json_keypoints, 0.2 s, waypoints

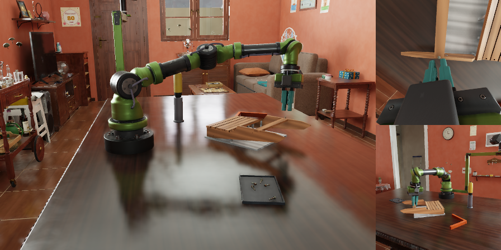R 578 26 109, -10 -19 -98, -82 57 -3, 10. Camera 73 -1130 382, 11 96 -27, 99 -12 -2
{"arm": {"points": [589.1, 49.0, 226.5, 589.9, 17.9, 109.6, 565.4, 35.1, 108.7]}}

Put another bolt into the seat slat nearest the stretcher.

{"arm": {"points": [582.6, 40.8, 228.0, 596.7, 3.3, 111.5, 551.2, 35.9, 108.9]}}
